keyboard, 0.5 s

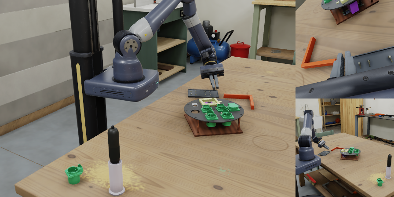R 314 601 1623, 6 54 -84, -99 14 2, 6. Base. Camera 652, -1 38 93, 100 2 0

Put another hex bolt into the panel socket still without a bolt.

> a3 r38 s87 i20 q2 j3 x2
